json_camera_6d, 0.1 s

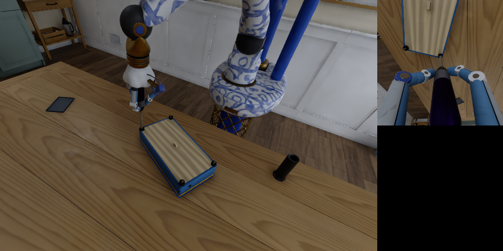R -163 -78 608, -16 65 74, -93 14 -33, 24, tips 0 -18 143, 21 12 145, -15 9 143. Base. Camera 577, 9 -73 -68
{"arm": {"position": [-0.163, -0.078, 0.608], "rotation": [0.321, 0.748, -0.581, -0.933, 0.144, -0.330], "gripper": 0.024, "thumb": [0.000, -0.018, 0.143], "index": [0.021, 0.012, 0.145], "middle": [-0.015, 0.009, 0.143]}, "base": [0.000, 0.000, 0.000]}

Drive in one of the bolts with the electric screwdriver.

{"arm": {"position": [-0.165, -0.075, 0.611], "rotation": [0.321, 0.747, -0.582, -0.933, 0.144, -0.329], "gripper": 0.009, "thumb": [0.000, -0.005, 0.137], "index": [-0.006, -0.002, 0.128], "middle": [0.006, 0.002, 0.131]}, "base": [0.000, 0.000, 0.000]}
